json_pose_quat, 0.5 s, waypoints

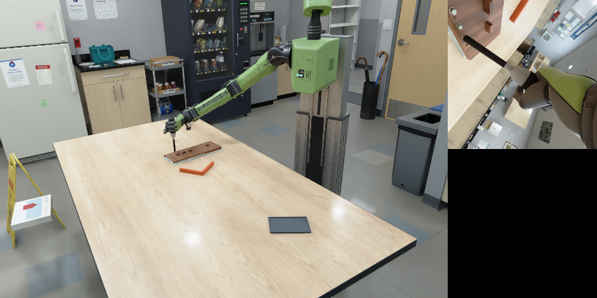R 498 -641 167, 80 -59 -4, 59 80 -2, 0, tips 35 64 103, 20 38 67, 5 37 66, -9 35 60. Base. Camera 1611 734 778, -70 -59 -40, -63 77 -4
{"arm": {"position": [0.498, -0.641, 0.167], "rotation": [0.656, 0.217, 0.687, -0.225], "gripper": 0.000, "thumb": [0.035, 0.064, 0.103], "index": [0.020, 0.038, 0.067], "middle": [0.005, 0.037, 0.066], "ring": [-0.009, 0.035, 0.060]}, "base": [0.000, 0.000, 0.000]}

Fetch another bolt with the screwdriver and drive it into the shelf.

{"arm": {"position": [0.498, -0.638, 0.168], "rotation": [0.658, 0.213, 0.688, -0.220], "thumb": [0.035, 0.065, 0.101], "index": [0.020, 0.044, 0.058], "middle": [0.006, 0.047, 0.060], "ring": [-0.010, 0.044, 0.054]}}
